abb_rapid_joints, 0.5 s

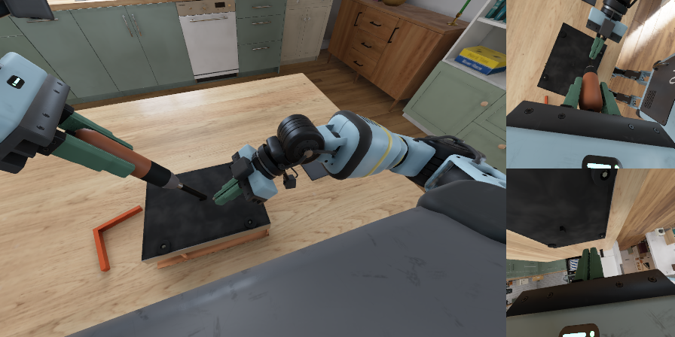R joints 82 44 -65 128 -96 55 -16, 386 -17 188, 1 78 -63, -100 0 -1, 2. L joints 115 41 -57 120 -70 92 4, 388 95 365, 0 -45 -89, -99 -15 7, 32. Torso joints 414. Base. Head -18 53. Camera 181 -23 552, 57 -19 -80, -32 -95 0
T_ROB_R: MoveAbsJ [82.3,43.9,-65.1,127.6,-96.3,54.6,-16.4], vmax, fine, tool0;
T_ROB_R: g_MoveTo 1.6;
T_ROB_L: MoveAbsJ [114.8,40.9,-56.5,120.4,-69.7,91.5,4.2], vmax, fine, tool0;
T_ROB_L: g_MoveTo 31.8;
Set_torso [413.8];
Set_base [0.0,0.0,0.0];
Set_head [-18.4,53.0];

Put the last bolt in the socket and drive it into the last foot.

T_ROB_R: MoveAbsJ [82.2,43.6,-65.2,127.4,-96.7,54.5,-16.2], vmax, fine, tool0;
T_ROB_R: g_MoveTo 0.0;
T_ROB_L: MoveAbsJ [114.6,40.0,-57.0,120.6,-70.5,90.9,4.9], vmax, fine, tool0;
T_ROB_L: g_MoveTo 0.0;
Set_base [0.0,0.1,0.0];
Set_head [-18.2,53.0];
